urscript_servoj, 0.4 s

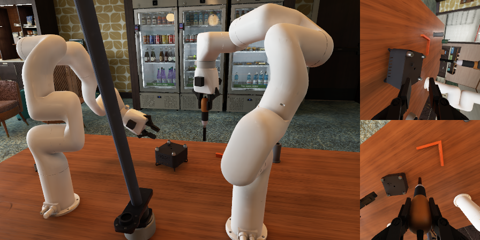R joints 64 -19 -33 119 -10 77 -116, 417 -158 311, -1 1 -100, -48 -87 0, 34. L joints -15 7 23 138 75 62 -49, 449 94 153, -3 -88 -47, -1 -47 88, 35. Camera -569 -264 582, 92 20 -33, 21 -98 -2
servoj([1.1126, -0.3375, -0.5699, 2.0854, -0.1741, 1.3507, -2.0272]) # right
rq_move(158) # right
servoj([-0.2605, 0.1243, 0.3961, 2.4056, 1.3132, 1.0820, -0.8612]) # left
rq_move(155) # left

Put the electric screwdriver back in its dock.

servoj([0.9787, -0.3510, -0.6546, 2.0766, -0.2109, 1.3564, -1.9654]) # right
rq_move(255) # right
servoj([-0.3548, 0.0490, 0.3020, 2.3853, 1.1636, 1.2518, -0.8183]) # left
rq_move(84) # left
